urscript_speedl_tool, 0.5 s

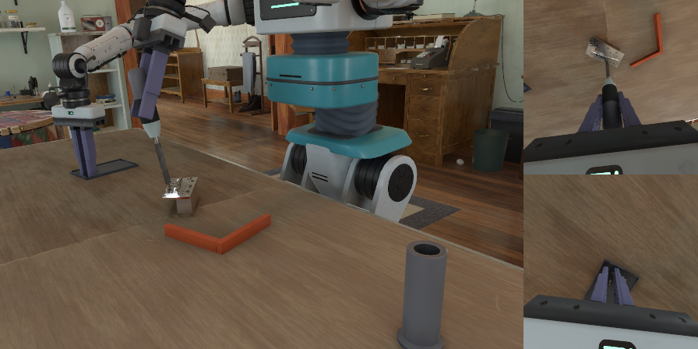R -453 308 1061, 0 100 0, -92 0 40, 13. L -224 123 796, -27 92 -30, 58 -9 -81, 34. Base. Camera 323, -1 30 95, 100 5 0

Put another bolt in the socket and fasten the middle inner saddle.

speedl(in_tool([0.000, 0.000, 0.000, 0.00, 0.00, 0.00]), a=5) # right
rq_move(255) # right
speedl(in_tool([0.036, 0.030, -0.017, 0.15, -0.24, -0.09]), a=5) # left
rq_move(255) # left
set_base([0.000, 0.000, 0.000])
